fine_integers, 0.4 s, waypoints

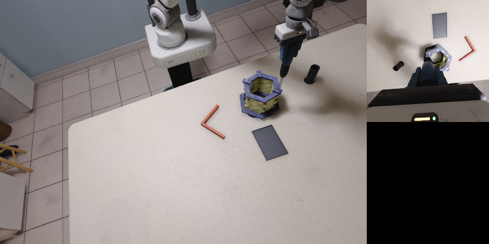R 540 358 330, 4 0 -100, 2 -100 0, 34. Base. Camera 1062 -42 937, -53 -2 -85, 23 96 -17
53980,35804,33028,31406,250,613,3400,0,0,0

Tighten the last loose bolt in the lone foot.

53989,35814,32717,31413,250,629,1968,-2,3,3
